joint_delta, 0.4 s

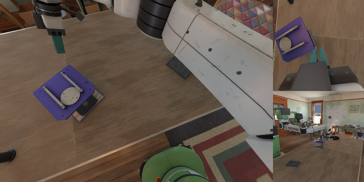R joints -1 83 -77 60 101 -85 -44, 896 367 187, -24 39 -89, 95 28 -13, 12. Torso joints 367. Base. Head -20 68. Camera 495 176 502, 34 -13 -93, -34 -94 0

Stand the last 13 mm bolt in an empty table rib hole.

R517494500523499501508503 B500500500 E499500
